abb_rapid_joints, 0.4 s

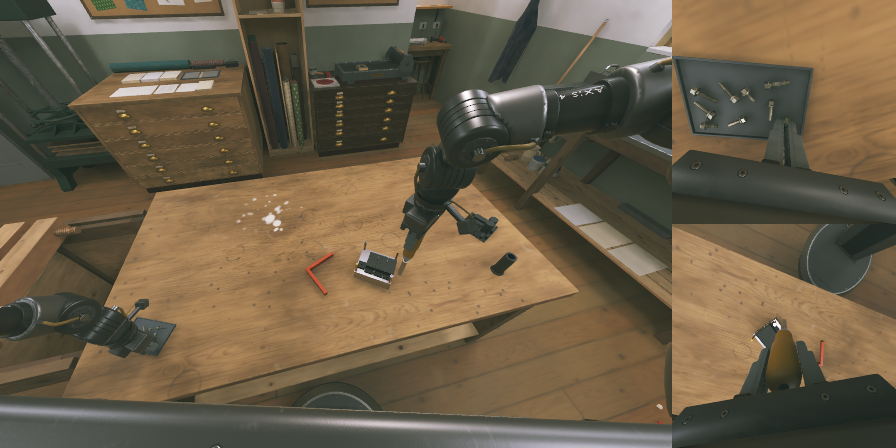R joints 114 25 -113 117 -69 13 132, 467 -176 363, 0 1 -100, -75 67 0, 35. L joints 58 73 -119 88 -30 -7 -93, 288 588 15, 0 1 -100, -28 -96 -1, 4. Torso joints 864. Base. Camera 129 2 798, 66 2 -75, 3 -100 0
T_ROB_R: MoveAbsJ [113.7,25.1,-113.2,117.1,-68.8,13.5,132.1], vmax, fine, tool0;
T_ROB_R: g_MoveTo 34.6;
T_ROB_L: MoveAbsJ [57.8,73.2,-119.2,87.6,-29.6,-7.1,-93.1], vmax, fine, tool0;
T_ROB_L: g_MoveTo 3.9;
Set_torso [863.9];
Set_base [0.0,0.0,0.0];

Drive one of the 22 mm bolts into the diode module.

T_ROB_R: MoveAbsJ [113.8,25.2,-113.2,117.3,-68.8,13.5,132.2], vmax, fine, tool0;
T_ROB_R: g_MoveTo 0.0;
T_ROB_L: MoveAbsJ [59.6,75.0,-118.6,90.2,-31.8,-8.0,-93.2], vmax, fine, tool0;
T_ROB_L: g_MoveTo 0.5;
